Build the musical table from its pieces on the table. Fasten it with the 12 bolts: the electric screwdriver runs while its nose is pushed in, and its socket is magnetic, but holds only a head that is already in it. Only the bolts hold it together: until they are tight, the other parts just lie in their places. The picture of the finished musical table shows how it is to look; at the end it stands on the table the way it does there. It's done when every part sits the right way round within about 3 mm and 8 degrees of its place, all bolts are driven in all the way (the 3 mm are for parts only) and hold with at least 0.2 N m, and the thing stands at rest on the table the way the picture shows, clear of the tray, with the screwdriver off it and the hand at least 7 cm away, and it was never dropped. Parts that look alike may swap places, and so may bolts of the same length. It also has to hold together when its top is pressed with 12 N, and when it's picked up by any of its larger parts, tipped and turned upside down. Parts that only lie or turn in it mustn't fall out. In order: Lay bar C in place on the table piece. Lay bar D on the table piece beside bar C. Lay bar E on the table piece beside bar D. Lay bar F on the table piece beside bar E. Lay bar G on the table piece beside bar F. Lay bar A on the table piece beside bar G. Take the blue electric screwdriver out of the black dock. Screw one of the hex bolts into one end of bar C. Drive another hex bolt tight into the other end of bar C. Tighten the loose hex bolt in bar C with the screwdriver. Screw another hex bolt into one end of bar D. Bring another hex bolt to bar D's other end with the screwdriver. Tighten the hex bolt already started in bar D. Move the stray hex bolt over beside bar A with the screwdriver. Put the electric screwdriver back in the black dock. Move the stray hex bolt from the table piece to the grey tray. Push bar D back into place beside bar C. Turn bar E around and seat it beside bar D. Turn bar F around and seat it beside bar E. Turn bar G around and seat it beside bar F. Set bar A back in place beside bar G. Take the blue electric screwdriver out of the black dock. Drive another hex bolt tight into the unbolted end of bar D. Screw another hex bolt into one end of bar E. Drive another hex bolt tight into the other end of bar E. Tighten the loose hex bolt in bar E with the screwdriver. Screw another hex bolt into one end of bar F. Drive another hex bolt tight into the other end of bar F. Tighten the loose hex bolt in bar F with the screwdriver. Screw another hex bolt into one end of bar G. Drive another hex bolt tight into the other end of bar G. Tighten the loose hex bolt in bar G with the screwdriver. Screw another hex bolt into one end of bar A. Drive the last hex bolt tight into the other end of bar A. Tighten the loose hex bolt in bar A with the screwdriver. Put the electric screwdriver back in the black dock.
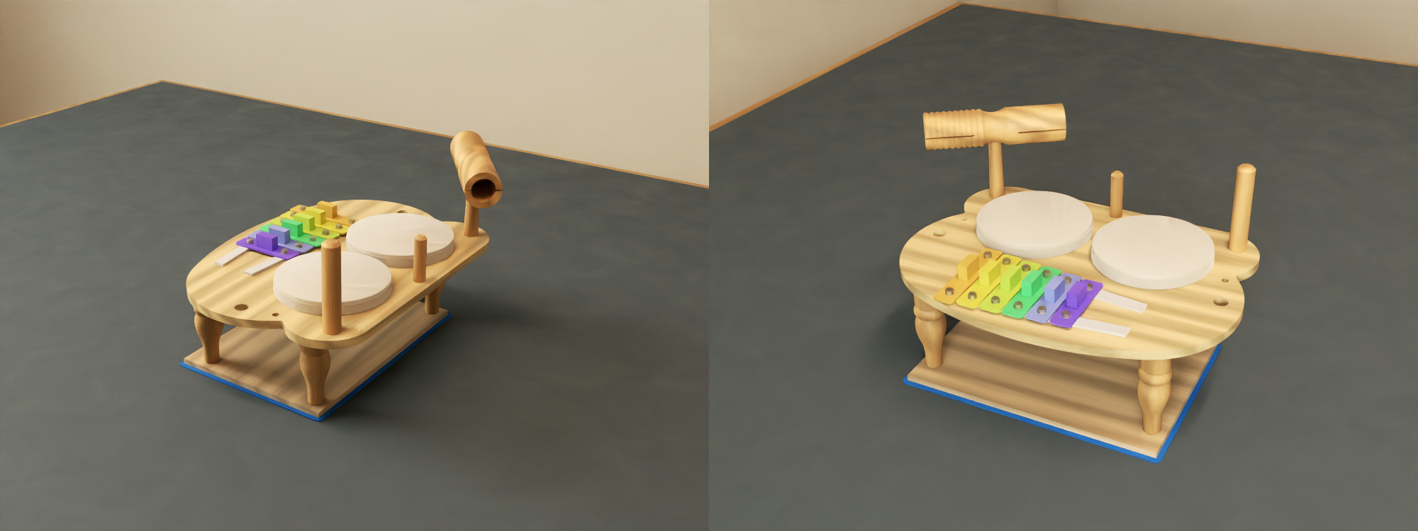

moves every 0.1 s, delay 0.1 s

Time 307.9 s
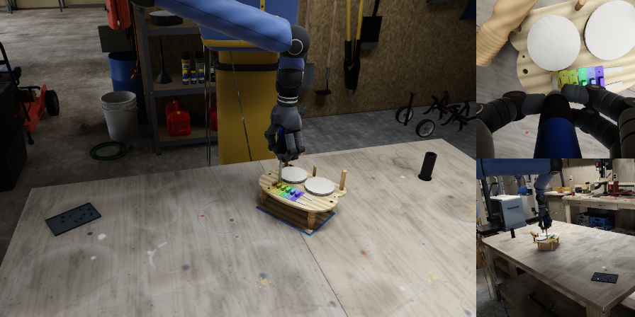C530 R533652517496600495554498416013t500479658i515515659m485514659e438526532

hold
hold
hold
hold
hold
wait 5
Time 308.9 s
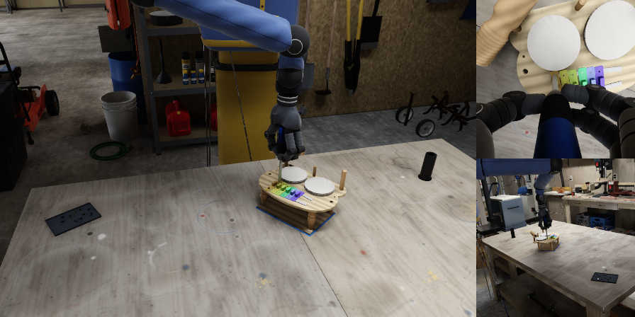C530 R533652517496600495554498416013t500479658i515515659m485514659e438526532

hold
hold
hold
R500502501
R500503501
hold
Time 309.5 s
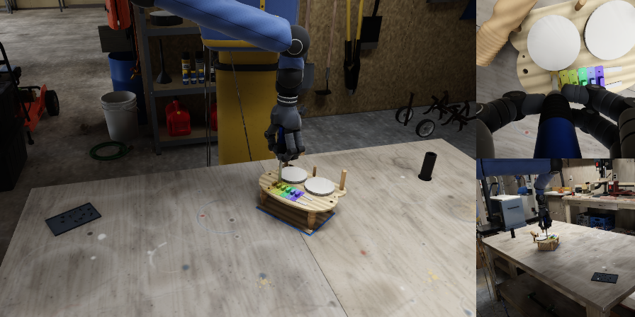C530 R533652517496600495554498416013t500479658i515515659m485514659e438526532

R500503502
hold
hold
hold
R500503501
